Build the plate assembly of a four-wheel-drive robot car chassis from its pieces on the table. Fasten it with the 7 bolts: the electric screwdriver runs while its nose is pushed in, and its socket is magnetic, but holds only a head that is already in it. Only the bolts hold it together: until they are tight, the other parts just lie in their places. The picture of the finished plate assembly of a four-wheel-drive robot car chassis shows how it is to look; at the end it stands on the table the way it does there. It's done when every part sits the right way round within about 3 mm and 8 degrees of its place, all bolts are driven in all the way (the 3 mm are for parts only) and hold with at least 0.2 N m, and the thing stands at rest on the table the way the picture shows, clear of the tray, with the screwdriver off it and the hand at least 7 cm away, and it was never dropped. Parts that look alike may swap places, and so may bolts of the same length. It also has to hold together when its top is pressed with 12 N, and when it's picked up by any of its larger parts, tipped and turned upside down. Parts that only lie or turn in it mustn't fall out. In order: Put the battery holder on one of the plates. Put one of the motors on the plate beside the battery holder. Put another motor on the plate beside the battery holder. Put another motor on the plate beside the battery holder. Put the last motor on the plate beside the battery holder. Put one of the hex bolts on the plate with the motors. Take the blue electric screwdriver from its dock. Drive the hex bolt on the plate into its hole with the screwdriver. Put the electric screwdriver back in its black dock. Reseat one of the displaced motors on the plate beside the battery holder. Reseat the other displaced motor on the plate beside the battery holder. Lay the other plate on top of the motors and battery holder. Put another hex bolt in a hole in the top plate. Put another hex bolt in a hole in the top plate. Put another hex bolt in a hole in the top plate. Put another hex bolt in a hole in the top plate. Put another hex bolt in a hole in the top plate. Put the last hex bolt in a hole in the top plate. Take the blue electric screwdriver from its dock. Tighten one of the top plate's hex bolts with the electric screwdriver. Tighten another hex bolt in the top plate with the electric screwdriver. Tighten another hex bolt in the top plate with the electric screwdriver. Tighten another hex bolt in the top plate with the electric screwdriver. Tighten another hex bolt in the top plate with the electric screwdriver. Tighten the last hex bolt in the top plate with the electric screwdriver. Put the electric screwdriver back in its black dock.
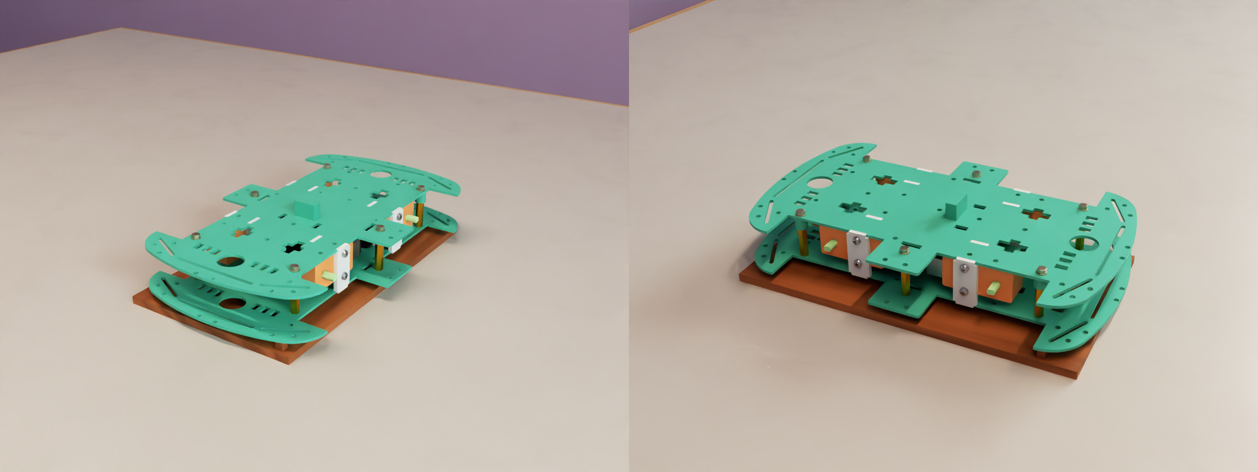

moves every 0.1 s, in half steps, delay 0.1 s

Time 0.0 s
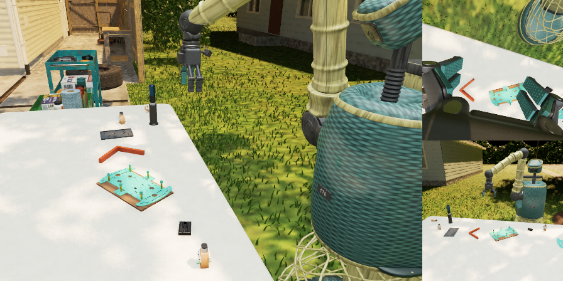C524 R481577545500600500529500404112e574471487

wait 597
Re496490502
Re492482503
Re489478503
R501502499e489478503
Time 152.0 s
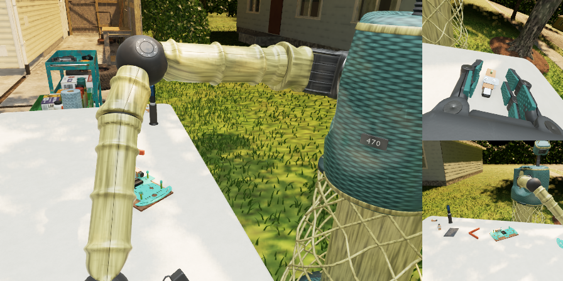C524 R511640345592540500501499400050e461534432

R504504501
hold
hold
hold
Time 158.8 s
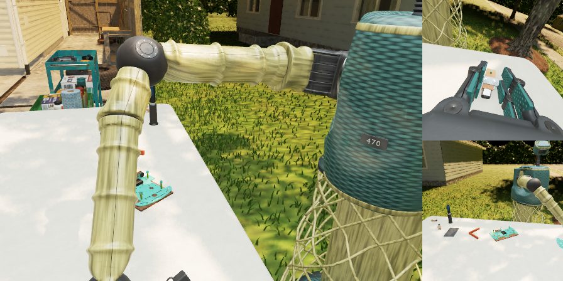C524 R512640345592540500500499400033e461533432

R501454499
R501434499
R503418500e498450526
R503406500
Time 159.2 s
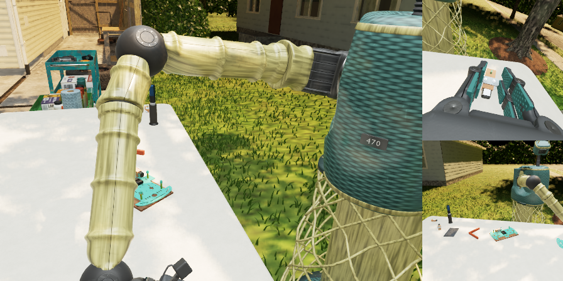C524 R512629345592540499500499400033e460524436

R501400501
R500408500
R499422499
R497444497
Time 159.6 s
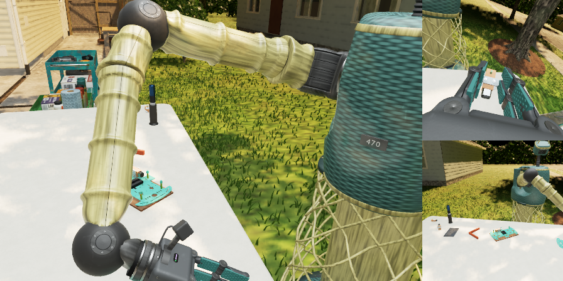C524 R512609345592540499500499400033e461511441

R497464500
R500482500
hold
hold
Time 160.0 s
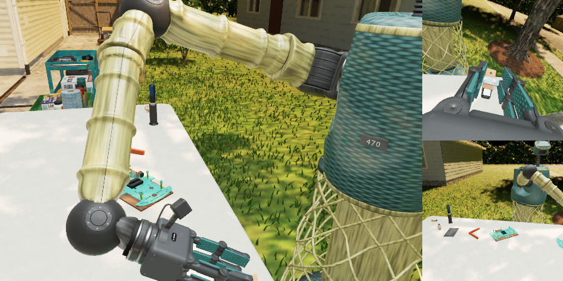C524 R512602345592540500500499400033e462509443

hold
hold
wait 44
R500500503
R495500506503502500500e495504506
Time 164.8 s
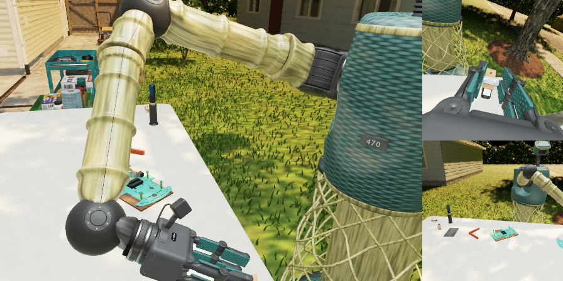C524 R512602345592540500500499400033e462509443

R486502509508502500500
R471510517516506501500
R457518523523510502500
R445518531529512504500
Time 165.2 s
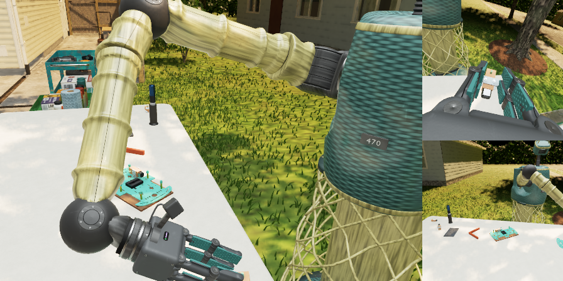C524 R506604349592540500496510401033e461508444

R441520535531512504500
R441520538533512506500e500494508
R442520539534512504500
R441518541534512507500
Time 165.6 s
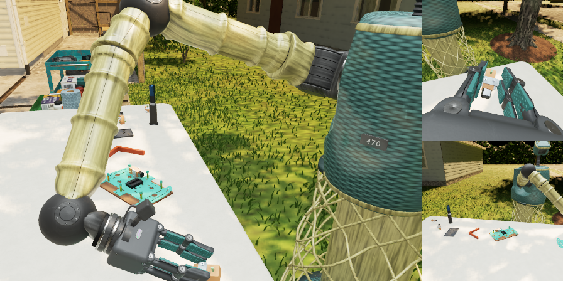C524 R493609357590543501486533407033e461507446

R442516539534512510500
R441516538534512510500
R442516537533510511500
R441516535532510513500
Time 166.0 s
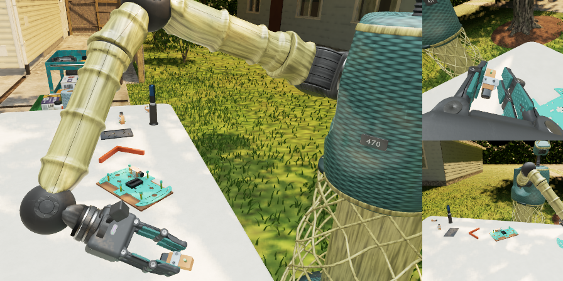C524 R480612365588548504474553419033e463503445

R443516532533510514500e508488488
R449518532532512516500
R451518533532512516500
R452518532532510518500
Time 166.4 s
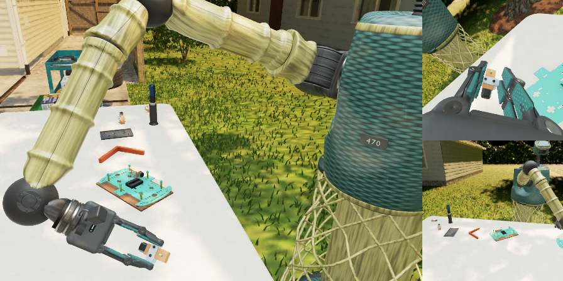C524 R468616373583555508462567437033e464501443

R455520529531510520500
R457518529529510521500
R459516530528510520500
R456514530526510521500
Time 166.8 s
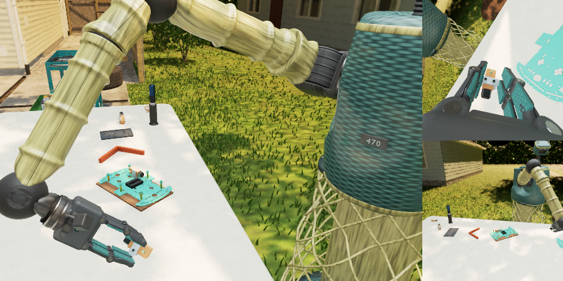C524 R458620380576564515447573456033e468498437

R456514527528510523500e517490475
R457512526527510524500
R460512526525510526500
R459512525525510526500
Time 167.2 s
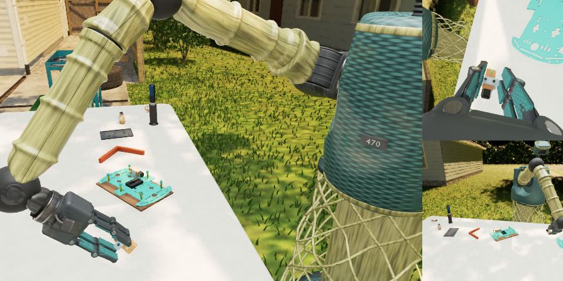C524 R449623386566572522432569475033e472496432

R460512523525510526500
R459512525524508527500
R460510526524508527500
R460508526523510529500
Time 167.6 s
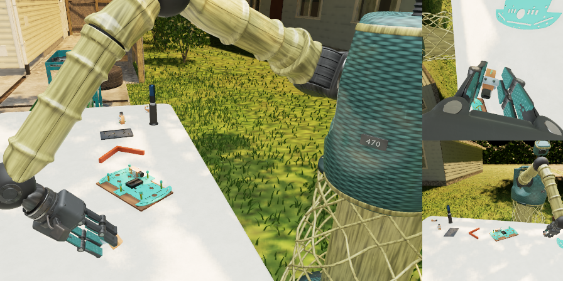C524 R439626391553579532419558492033e477494424

R460506523523510529500
R460506523521510530500e523500466
R460510523520510529500
R464512524520510529500
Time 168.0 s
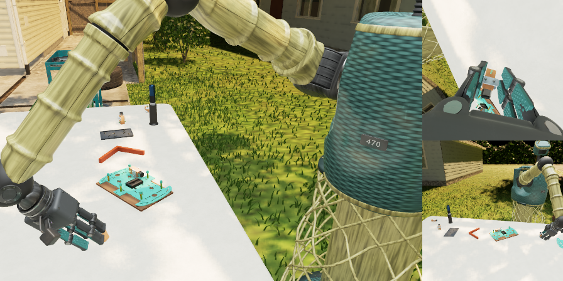C524 R431627396541582540409542506033e480494418

R467512524518508530500
R466514523518508530500
R464518524518510530500
R467526524517510529500
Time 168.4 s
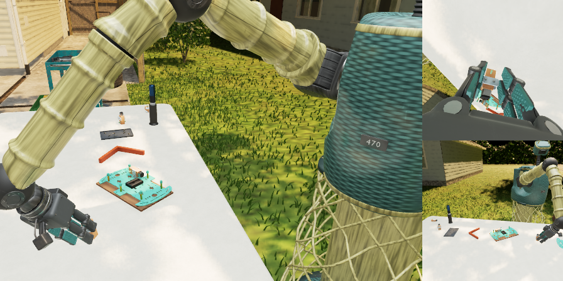C524 R422631402524583550403517519033e487498407

R474528522514506526500
R481532518511504521500
R489536515506504514500
R496534507503502506500e495524490
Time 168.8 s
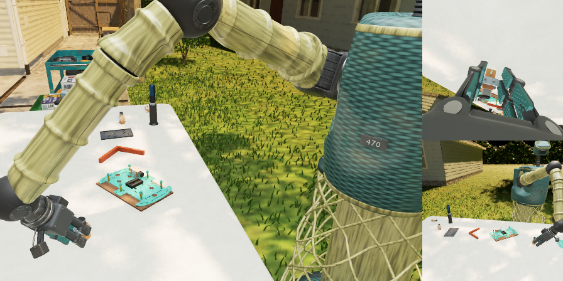C524 R418637406514582555403501524033e489504401

R500528506
R502514504
R503506503
hold
